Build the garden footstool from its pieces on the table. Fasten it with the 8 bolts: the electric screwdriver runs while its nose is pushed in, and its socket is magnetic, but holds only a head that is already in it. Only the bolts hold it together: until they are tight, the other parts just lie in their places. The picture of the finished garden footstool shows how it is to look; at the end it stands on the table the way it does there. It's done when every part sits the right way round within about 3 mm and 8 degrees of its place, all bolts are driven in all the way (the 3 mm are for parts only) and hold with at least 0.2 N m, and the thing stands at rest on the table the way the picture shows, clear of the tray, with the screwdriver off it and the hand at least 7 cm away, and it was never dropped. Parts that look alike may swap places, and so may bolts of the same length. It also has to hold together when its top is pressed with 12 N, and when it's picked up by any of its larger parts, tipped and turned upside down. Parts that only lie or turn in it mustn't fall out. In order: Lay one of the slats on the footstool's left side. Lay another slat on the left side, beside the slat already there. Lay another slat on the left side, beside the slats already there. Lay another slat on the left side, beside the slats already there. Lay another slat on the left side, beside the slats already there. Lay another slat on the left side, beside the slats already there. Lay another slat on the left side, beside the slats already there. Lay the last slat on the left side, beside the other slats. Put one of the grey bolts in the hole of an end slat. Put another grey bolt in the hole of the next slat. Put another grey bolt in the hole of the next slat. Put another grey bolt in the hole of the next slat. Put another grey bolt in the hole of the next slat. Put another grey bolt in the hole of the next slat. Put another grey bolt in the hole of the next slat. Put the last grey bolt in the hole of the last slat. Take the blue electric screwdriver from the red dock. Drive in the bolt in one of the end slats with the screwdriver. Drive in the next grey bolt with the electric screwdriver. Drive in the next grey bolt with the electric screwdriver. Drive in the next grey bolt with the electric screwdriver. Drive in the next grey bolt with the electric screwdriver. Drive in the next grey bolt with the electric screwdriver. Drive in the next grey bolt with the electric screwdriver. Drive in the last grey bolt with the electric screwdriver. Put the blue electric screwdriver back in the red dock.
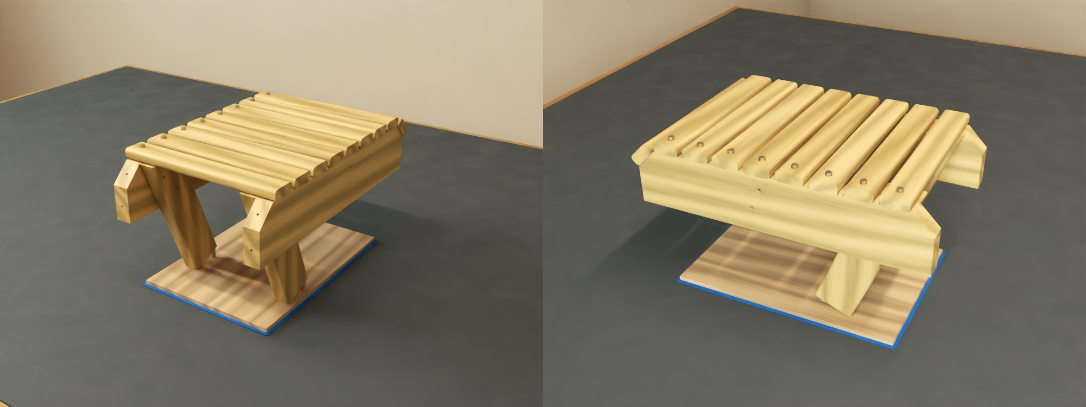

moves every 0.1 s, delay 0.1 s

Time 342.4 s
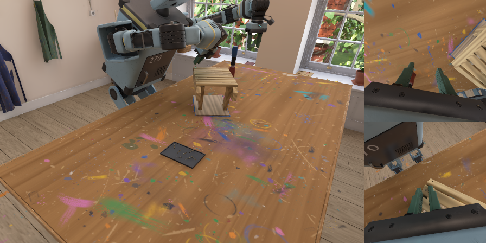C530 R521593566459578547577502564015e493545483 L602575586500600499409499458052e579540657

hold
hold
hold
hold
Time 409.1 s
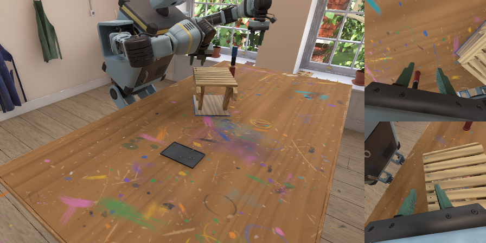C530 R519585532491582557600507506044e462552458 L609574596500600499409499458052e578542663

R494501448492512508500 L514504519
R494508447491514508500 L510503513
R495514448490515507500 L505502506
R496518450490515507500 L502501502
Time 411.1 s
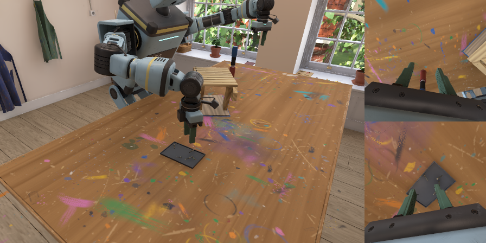C530 R510629426500600502531502405044e439560451 L614576602500600499409499458052e577543666

R499522480497505499500
R500518489
R500510495500500500500
hold
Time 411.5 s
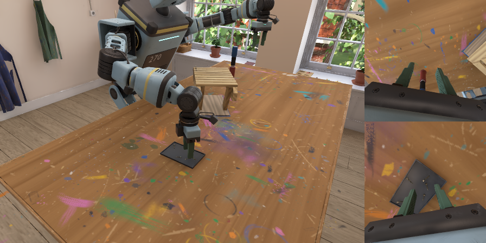C530 R509637420500600500527500404044e441563451 L614576602500600499409499458052e577543666

hold
hold
hold
hold
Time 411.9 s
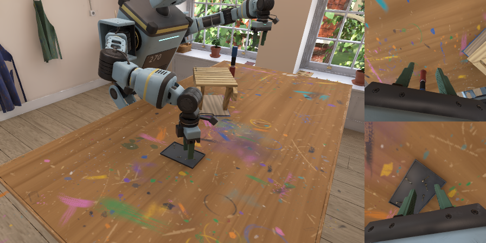C530 R510637420500600500527500404044e441563451 L614576602500600499409499458052e577543666

hold
hold
hold
hold
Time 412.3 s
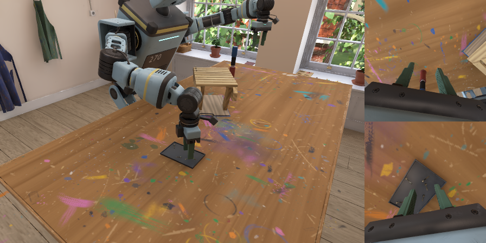C530 R510637420500600500527500404044e441563451 L614576602500600499409499458052e577543666

hold
hold
hold
hold
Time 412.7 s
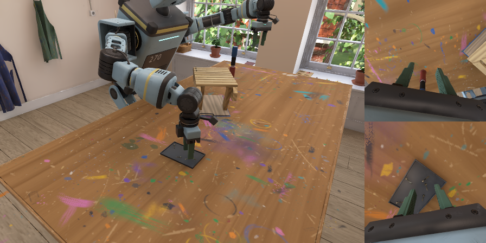C530 R510637420500600500527500404044e441563451 L614576602500600499409499458052e577543666

hold
hold
hold
R500500500500500500468
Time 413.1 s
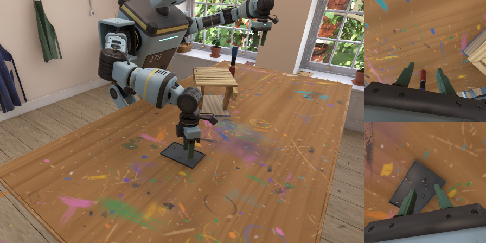C530 R510637420500600500527500404044e441563451 L614576602500600499409499458052e577543666

hold
hold
hold
hold
